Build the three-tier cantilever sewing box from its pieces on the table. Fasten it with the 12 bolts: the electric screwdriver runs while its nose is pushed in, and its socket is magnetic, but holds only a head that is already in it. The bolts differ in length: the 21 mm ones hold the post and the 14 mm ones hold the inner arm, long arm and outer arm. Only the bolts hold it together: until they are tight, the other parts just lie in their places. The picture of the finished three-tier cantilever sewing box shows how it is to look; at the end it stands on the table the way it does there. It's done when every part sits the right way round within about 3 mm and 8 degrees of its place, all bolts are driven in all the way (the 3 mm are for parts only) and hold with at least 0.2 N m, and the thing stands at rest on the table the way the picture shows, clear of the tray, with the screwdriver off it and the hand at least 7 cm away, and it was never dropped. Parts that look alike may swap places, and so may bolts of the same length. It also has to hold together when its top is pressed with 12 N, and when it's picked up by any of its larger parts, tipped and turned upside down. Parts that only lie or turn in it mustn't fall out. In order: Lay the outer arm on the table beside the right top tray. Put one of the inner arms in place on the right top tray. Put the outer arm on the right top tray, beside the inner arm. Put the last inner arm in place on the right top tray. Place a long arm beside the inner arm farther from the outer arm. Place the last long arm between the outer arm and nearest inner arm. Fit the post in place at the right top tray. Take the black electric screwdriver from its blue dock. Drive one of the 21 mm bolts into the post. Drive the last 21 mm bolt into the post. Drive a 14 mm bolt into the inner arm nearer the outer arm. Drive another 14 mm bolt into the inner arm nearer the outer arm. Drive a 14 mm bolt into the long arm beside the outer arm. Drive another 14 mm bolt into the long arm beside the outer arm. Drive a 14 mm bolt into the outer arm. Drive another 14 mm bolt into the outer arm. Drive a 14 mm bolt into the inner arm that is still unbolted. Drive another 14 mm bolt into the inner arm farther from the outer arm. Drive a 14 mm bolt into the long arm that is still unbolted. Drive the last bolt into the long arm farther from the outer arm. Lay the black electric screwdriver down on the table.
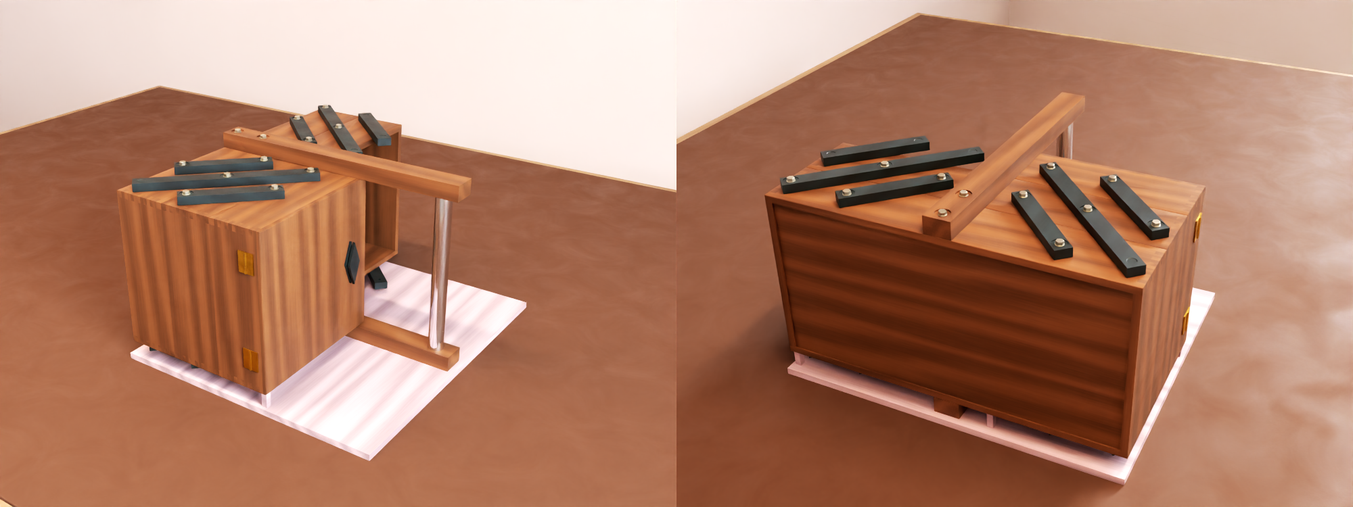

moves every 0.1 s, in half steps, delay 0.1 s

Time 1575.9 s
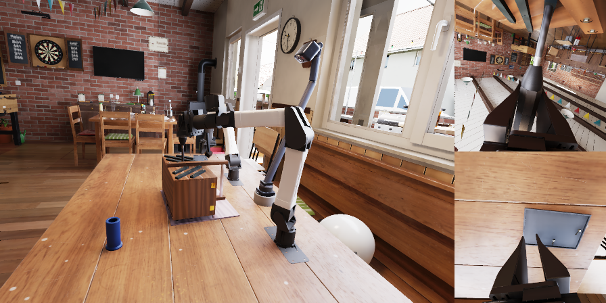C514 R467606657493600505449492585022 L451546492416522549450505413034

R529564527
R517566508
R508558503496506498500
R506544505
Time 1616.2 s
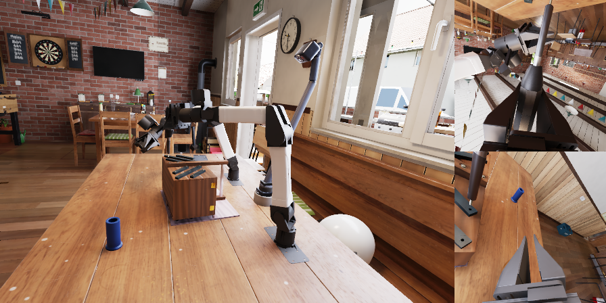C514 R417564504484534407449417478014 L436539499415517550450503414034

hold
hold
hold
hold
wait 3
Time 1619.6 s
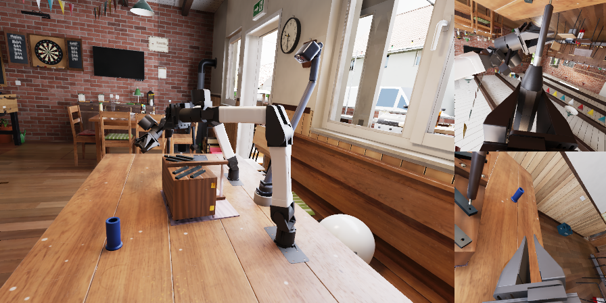C514 R417564504484534407449417478014 L436539499415517550450503414034

hold
hold
hold
hold
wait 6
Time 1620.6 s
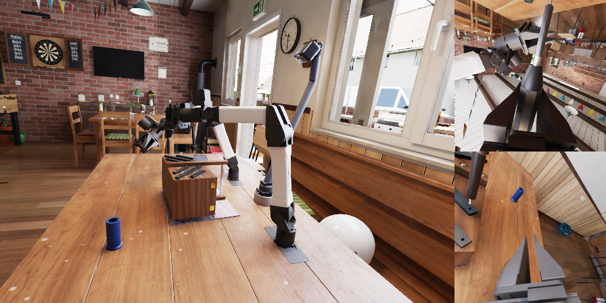C514 R417564504484534407449417478014 L436539499415517550450503414034

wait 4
L506382499
L495400506521500528500
L487416513520500526500
L483420512520500524500
L483424512
L483424512
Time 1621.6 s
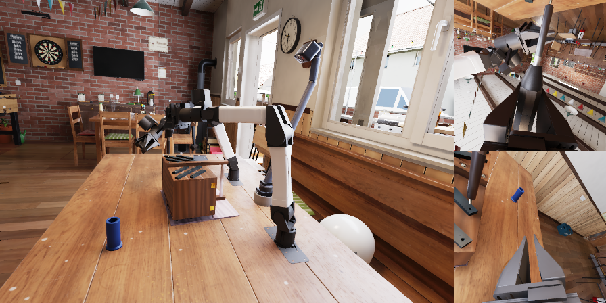C514 R417564504484534407449417478014 L436540500415517550449503414034

L483428512518500524500
L483438510514500521500
L483446510512500519500
L483452508508500519500
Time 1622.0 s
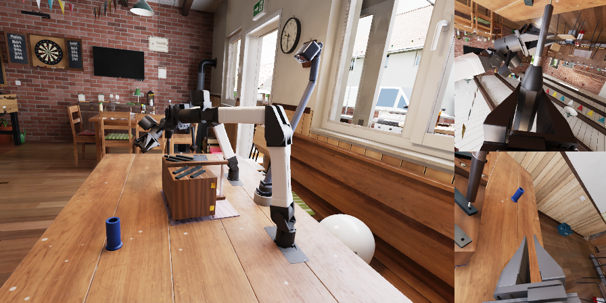C514 R417564504484534407449417478014 L436541500415518550450504414034

L483454508508500519500
L485450509510500517500
L487448509512500517500
L487446509515500516500
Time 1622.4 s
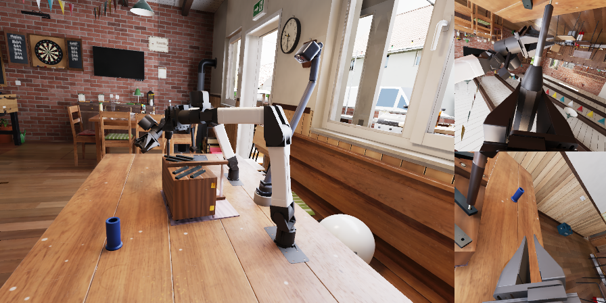C514 R417565504484534407449417478014 L435542500415518550450503414034

L487446509512500517500
L487448507510500519500
L487448507508500521500
hold
L485448507
L485446509512500519500
L485446509514500518500
hold
hold
L485446509510500519500
L485446509508500521500
hold
hold
L485446509512500519500
L485446511514500518500
hold
hold
L483446508512500519500
L483448508510500521500
hold
L483450508
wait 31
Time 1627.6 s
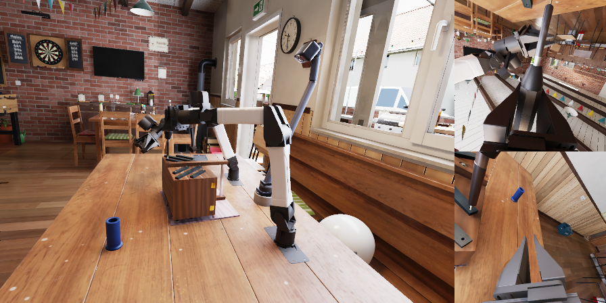C514 R417565504484534407449417478014 L435542500415518550450503414034

hold
L494418501514500525500
L507368493519500536500
L513346489522500540500
L517342490
L519348488520500538500
L521362488517500534500
L521368486515500532500
L521374488
L519380488
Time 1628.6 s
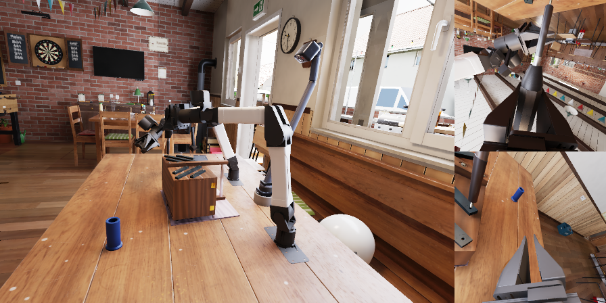C514 R417565504484534407449417478014 L436540500415516550449503414034

hold
hold
hold
hold
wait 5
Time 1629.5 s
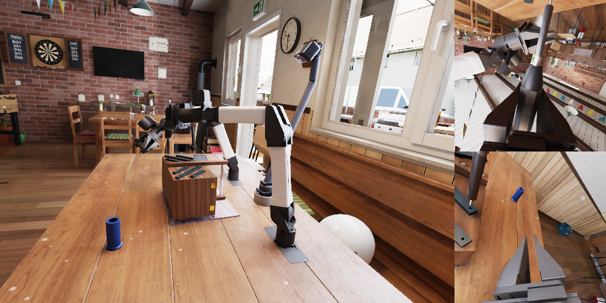C514 R417565504484534407449417478014 L436540500415517550449503414034

hold
hold
hold
hold
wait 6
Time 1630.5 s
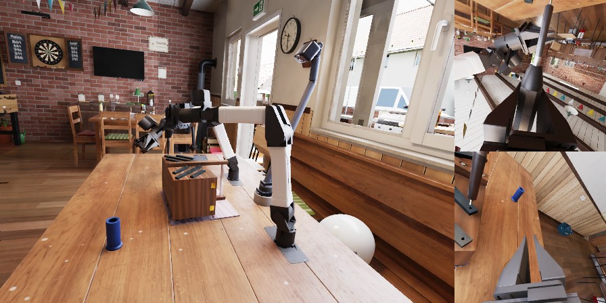C514 R417565504484534407449417478014 L436540500415517550449503414034

hold
hold
hold
hold
R492522503502502500500
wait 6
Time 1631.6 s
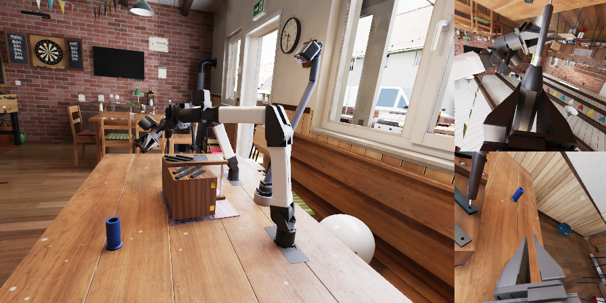C514 R416565504484534407449417478014 L436540500415517550449503414034

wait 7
L511396493513500527500
L502422500510500521500
L496440504508500519500
L494444503508500517500
L491436505510500519500
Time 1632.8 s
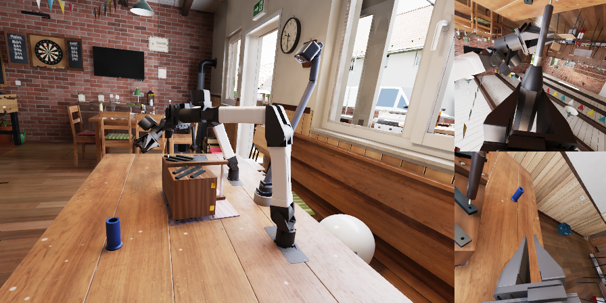C514 R416565504484534407449417478014 L436540500415518550449503414034

L487422507514500525500
L487414509515500530500
L485412509
hold
L485414509
L483424508513500527500
L483438510512500523500
L483450510510500521500
L483456510508500519500
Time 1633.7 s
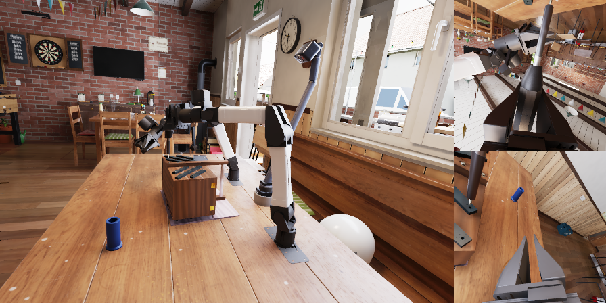C514 R416565504484534407449417478014 L436541500415518550449503414034

L483456508
L485452509512500517500
L487448509514500518500
hold
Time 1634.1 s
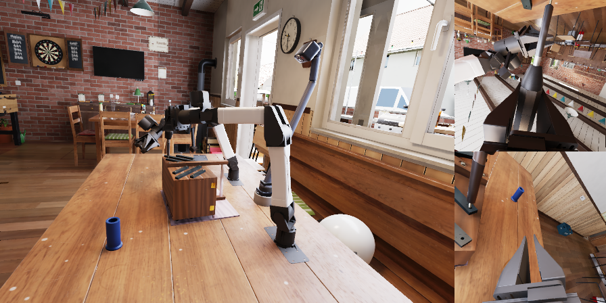C514 R416565504484534407449417478014 L435542500416519550449503414034

L487446509
L485446507510500519500
L485446507510500521500
L485448507508500521500
L485448507510500521500
L487448509512500519500
L487446509514500518500
hold
L485448509
L485448509512500519500
L485448509510500521500
hold
L483448508
L483448510514500520500
L483448510516500518500
hold
L485444509514500520500
L485438509512500521500
L485438507510500523500
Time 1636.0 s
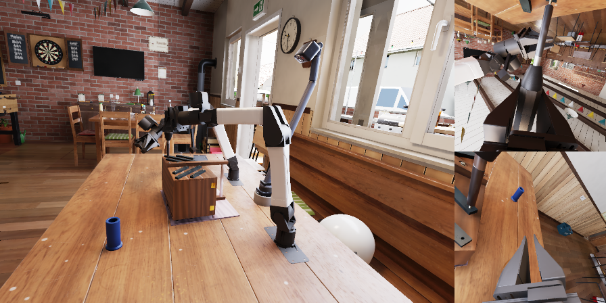C514 R416565504484534407449417478014 L435543500416519550450503414034

hold
L485438507
hold
hold
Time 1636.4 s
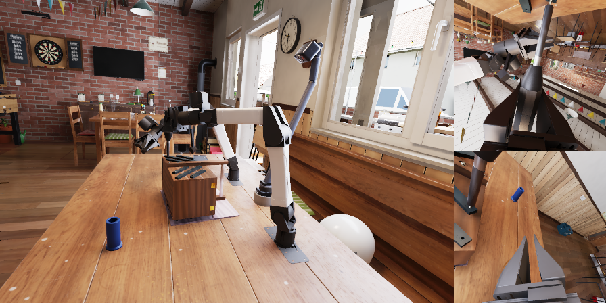C514 R416565504484534407449417478014 L435543500416519550449503414034

hold
hold
hold
hold
hold
L485438507
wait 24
L487438507512500521500
L491436505514500518500
L493442505513500515500
L493450505511500511500
L495462506509500509500
L495472506507500507500
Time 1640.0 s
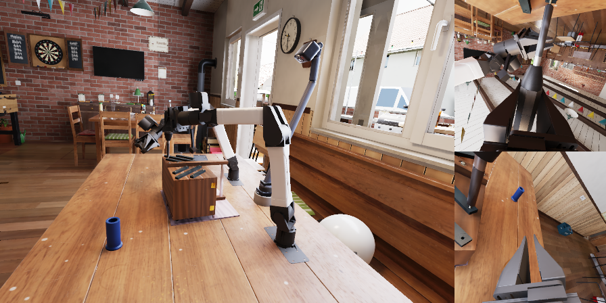C514 R416565504484534407449417478014 L435544500416520550449503414034

L493472505507500509500
L487466505507500513500
L487462507509500515500
L487460509511500513500
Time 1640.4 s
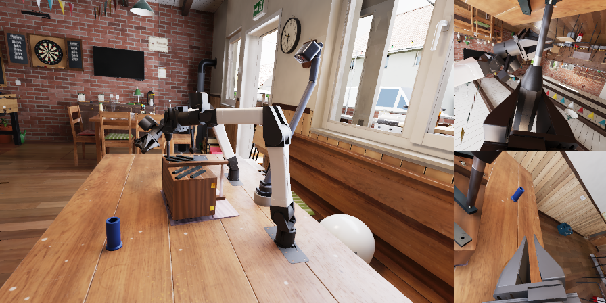C514 R416565504484534407449417478014 L435544500416521550449503414034

L487458509513500513500
hold
L487458509511500513500
L485458509509500515500
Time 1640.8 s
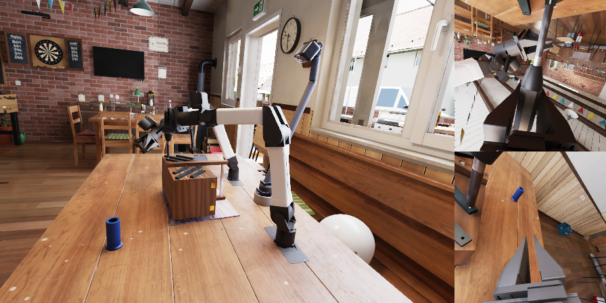C514 R416565504484534407449417478014 L435544500416520550450503414034

L485458507506500517500
hold
L485458507508500517500
L487460509511500513500
L489480507507500507500
L495510506502500496500
L500544502495500487500
L504580498488498477500
L511614495483498468500
L517648488476498457500
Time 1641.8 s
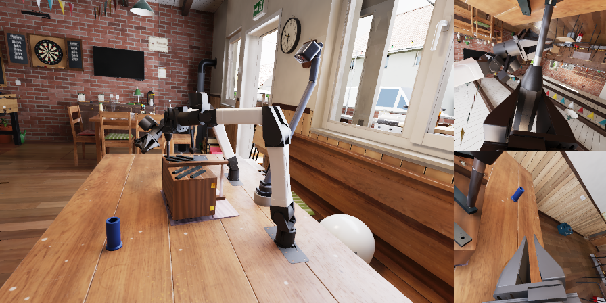C514 R416565504484534407449417478014 L435545501416521550449502414034

L520664484475498453500
L522666484475498453500
L522664484475498453500
hold
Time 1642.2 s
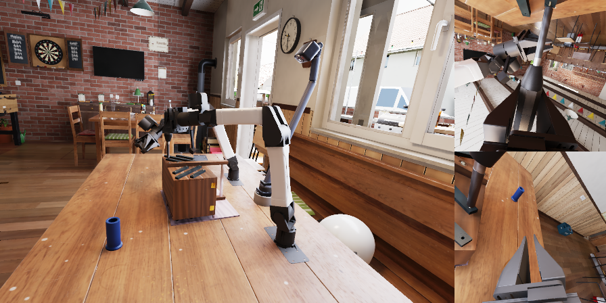C514 R416565504484534407449417478014 L435546501416522550449502414034

L524662484
hold
hold
hold
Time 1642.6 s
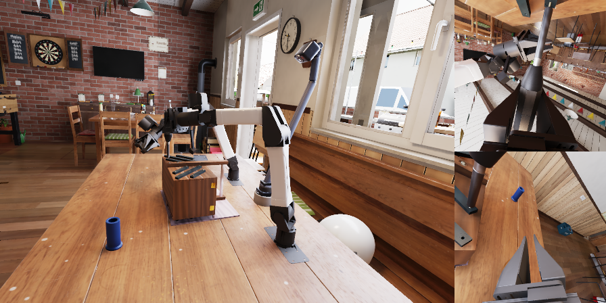C514 R416565504484534407449417478014 L435546501416522550449502414034

hold
hold
L524660484475498453500
hold
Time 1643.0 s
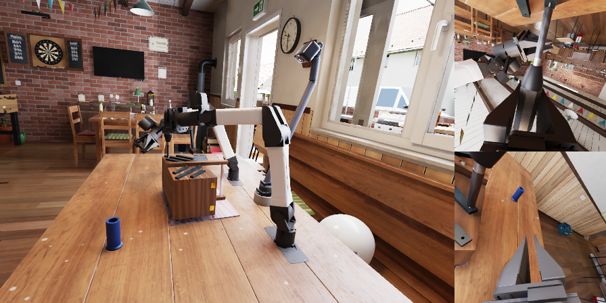C514 R416565504484534407449417478014 L435546501416522550449502414034

hold
L523658486
hold
hold
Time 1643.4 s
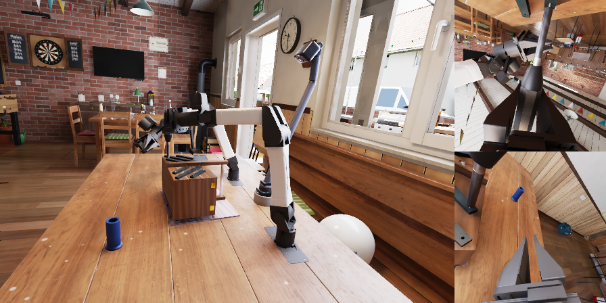C514 R416565504484534407449417478014 L435546501416522550449502414034

L521652486476498455500
L519644488478498458500
L517640488
hold
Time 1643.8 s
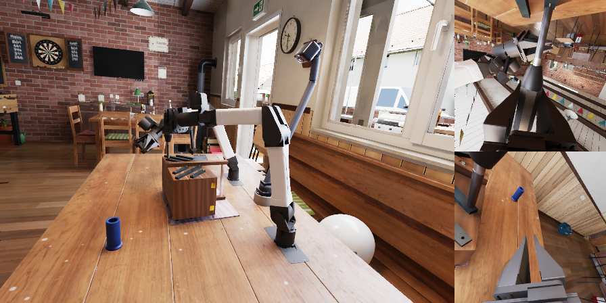C514 R416565504484534407449417478014 L435546501416522550449502414034

hold
L519638490
hold
hold
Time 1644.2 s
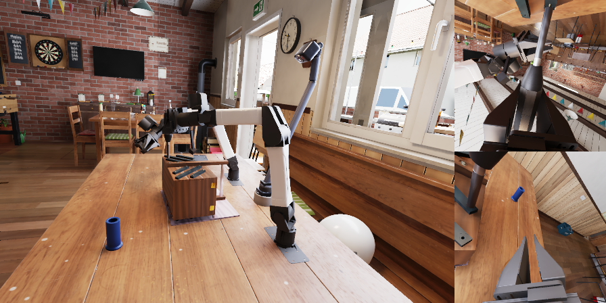C514 R416565504484534407449417478014 L435546501416522550449502414034

hold
hold
hold
hold
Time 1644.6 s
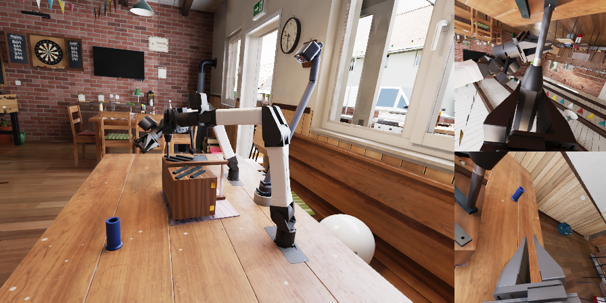C514 R416565504484534407449417478014 L435546501416522550449502414034

hold
hold
hold
hold
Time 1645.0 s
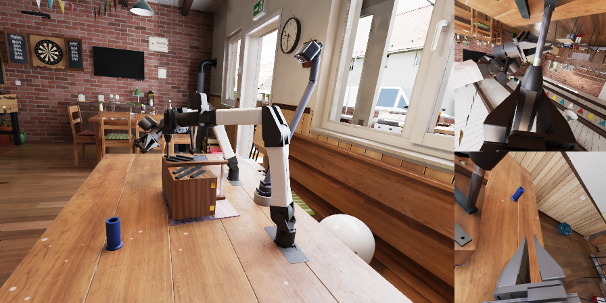C514 R416565504484534407449417478014 L435547501416522550449502414034

L517636488478498460500
L513602487485498468500
L507550487494498483500
L503492488502498498500
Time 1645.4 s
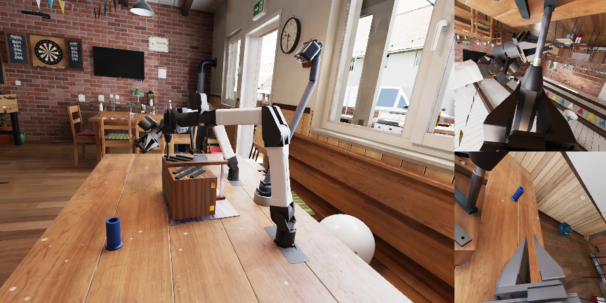C514 R416565504484534407449417478014 L435547500416522550450503414034

L501434490513498515500
L503398492520498524500
L503378492521498530500
L505368494523500532500
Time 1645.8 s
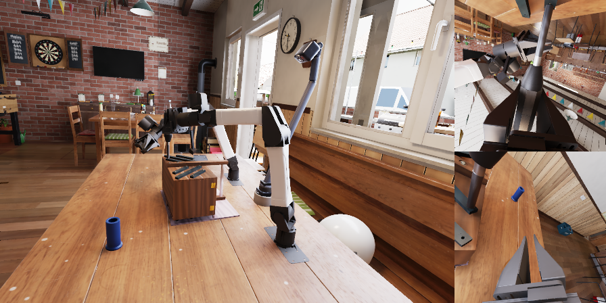C514 R416565504484534407449417478014 L434545500416521549450503413034

hold
L505370494
hold
hold
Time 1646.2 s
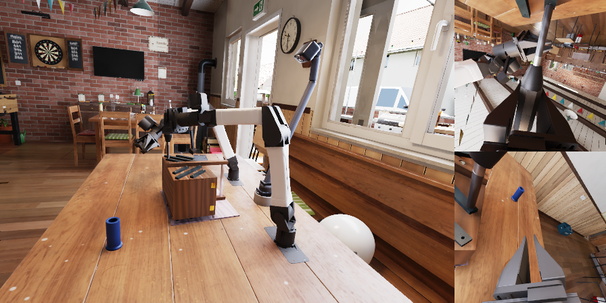C514 R416565504484534407449417478014 L434545500416521549450503413034

hold
hold
hold
hold
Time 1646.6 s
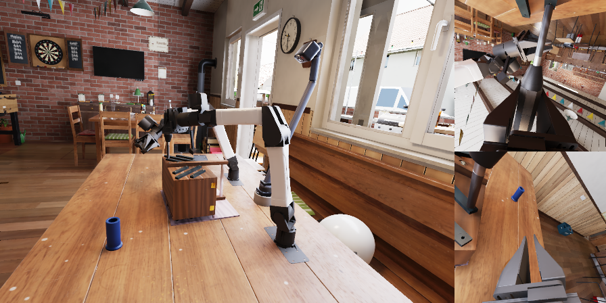C514 R416565504484534407449417478014 L434545500416521549450503413034

hold
hold
hold
hold
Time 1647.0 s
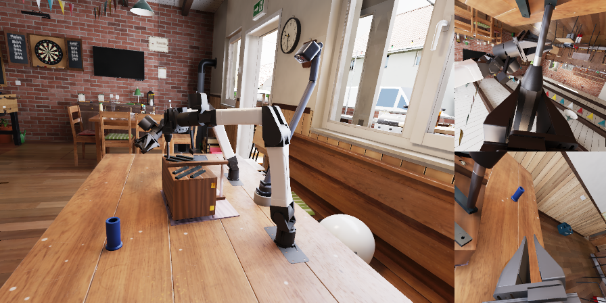C514 R416565504484534407449417478014 L434545500416521549450503413034

hold
hold
hold
hold
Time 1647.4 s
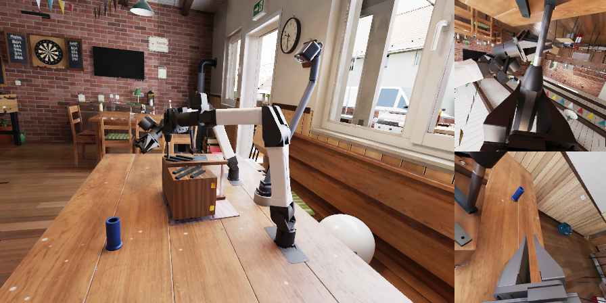C514 R416565504484534407449417478014 L434545500416521549450503413034

hold
hold
hold
hold
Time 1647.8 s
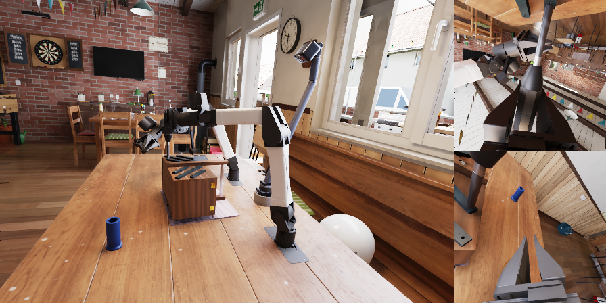C514 R416565504484534407449417478014 L434545500416521549450503413034

hold
hold
hold
hold
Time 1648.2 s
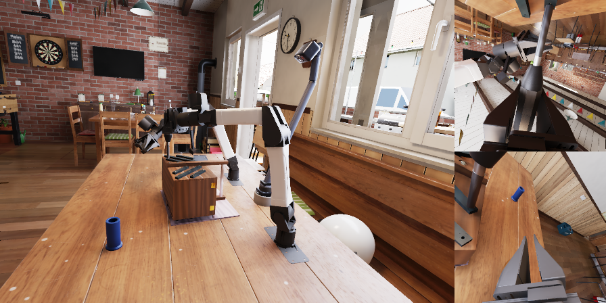C514 R416565504484534407449417478014 L434545500416521549450503413034

hold
hold
hold
hold
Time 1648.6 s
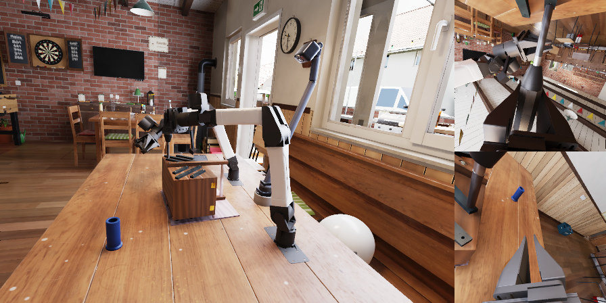C514 R416565504484534407449417478014 L434545500416521549450503413034

hold
hold
hold
hold
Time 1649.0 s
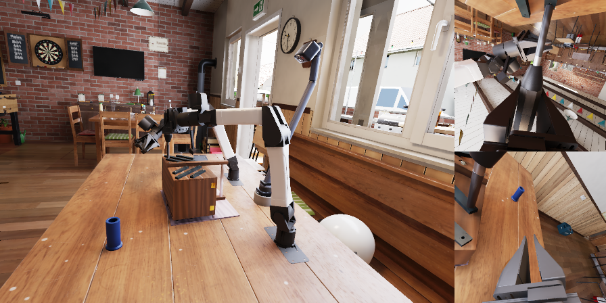C514 R416565504484534407449417478014 L434545500416521549450503413034

hold
L505376494
L504392496520500526500
L504412498516500522500
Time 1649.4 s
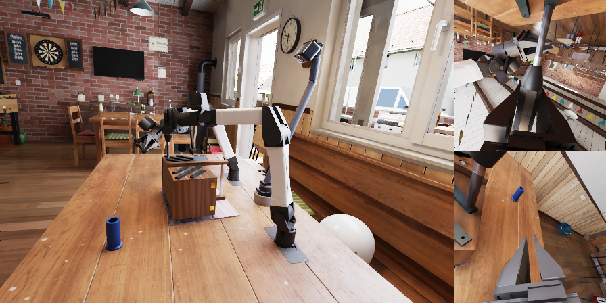C514 R416565504484534407449417478014 L434545500416521549450503413034

L504434498513500515500
L508468503510502505500
L514520518507506491500
L525568535505512474500
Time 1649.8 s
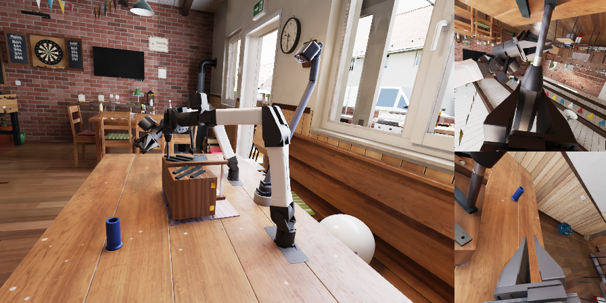C514 R416565504484534407449417478014 L435545500416521550450503414034

L541606550504516460500
L551634555503520448500
L555650554500520444500
L559660550498520441500
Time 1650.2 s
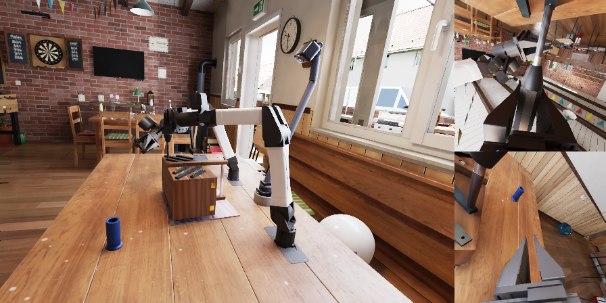C514 R416565504484534407449417478014 L435546501417522550449504414034

L566664547496520439500
L568668545494520437500
L570668545
L570666545
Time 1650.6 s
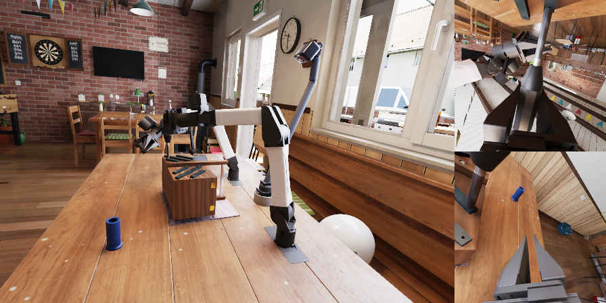C514 R416565504484534407449417478014 L435547501417523550449505414034

hold
L570664545494520437500
hold
hold
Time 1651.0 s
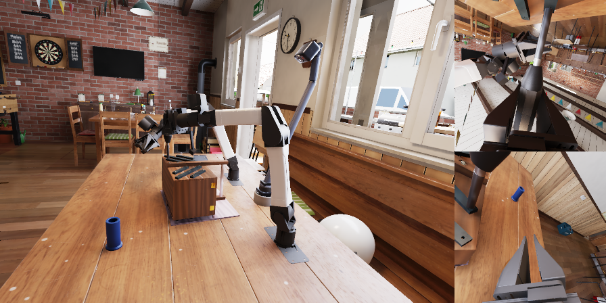C514 R416565504484534407449417478014 L435547501417523550449505414034

hold
L570664545
hold
L564666539490518439500
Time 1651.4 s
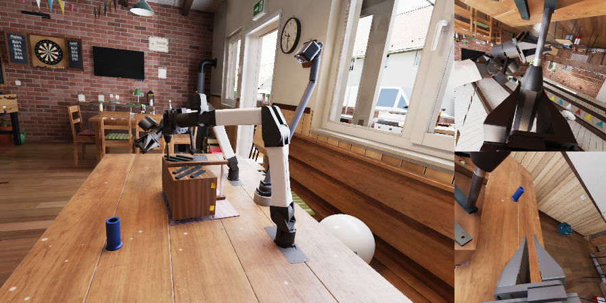C514 R416565504484534407449417478014 L435547501417523550449505414034

L551668515480512444500
L537664496473506451500
L525648486472502459500
L518634482471500465500
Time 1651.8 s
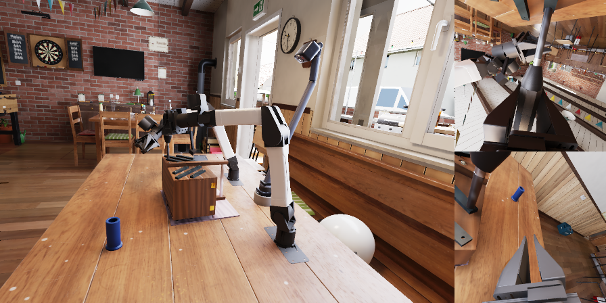C514 R416565504484534407449417478014 L435547501416523550450504414034

L518630482
hold
hold
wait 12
R494516503502502500508
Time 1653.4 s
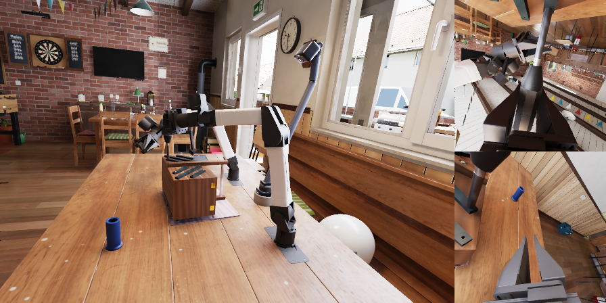C514 R416565504484534407449417478014 L435547500416523549450504413034

R488506515504508496500 L520624484473502467500
R482490534507516493500 L518612484477502470500
R472492561512528483500 L520620482475502467500
R463502593517540472500 L522642480472502461500
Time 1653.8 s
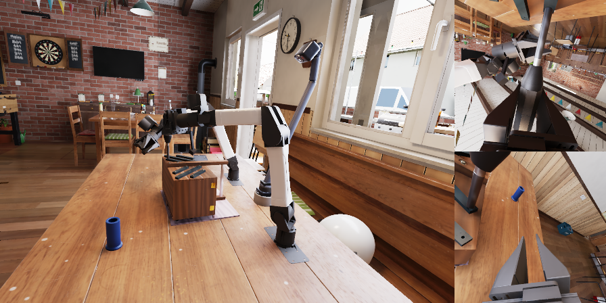C514 R416566505483535408448417478022 L434547500416523549450504413034

R458512618520550462500 L522652480470502459500
R461518633520554456500 L522654480
R466532639521556450500
R470554644520556442500 L524654480
